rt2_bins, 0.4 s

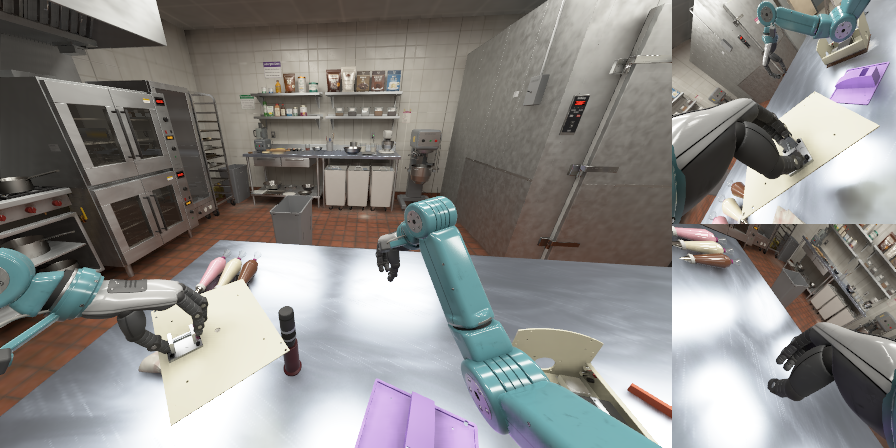R 609 -261 244, 0 0 -100, 100 -1 0, 25, tips 15 27 124, 21 67 125, 4 67 125. L 494 168 272, 7 -17 -98, -41 89 -19, 31, tips 16 -23 124, 21 -68 126, 5 -69 125. Base. Head -13 24. Camera 176 -21 595, 89 -21 -41, -23 -97 0

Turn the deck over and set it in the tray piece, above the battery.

0 128 128 128 128 128 128 187 128 128 128 128 128 128 128 128 128 127 129 128 128 128 128 215 128 128 128 128 128 128 128 128 128 128 128 128 128 128
